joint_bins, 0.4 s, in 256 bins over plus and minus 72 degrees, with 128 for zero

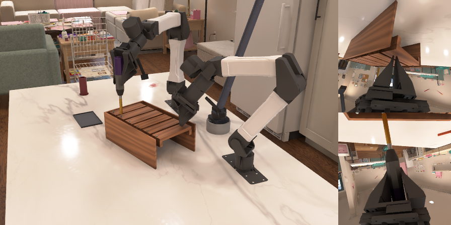R joints 38 -3 96 27 90 0, 408 -27 1015, 68 53 -50, -62 78 -1, 30. L joints 55 -34 133 46 107 23, 220 130 885, 56 -28 -78, 45 89 0, 5. Camera 699 1231 1443, -33 -86 -40, -93 36 0

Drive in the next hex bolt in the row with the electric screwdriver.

128 128 131 125 128 128 68 128 128 128 128 128 128 18
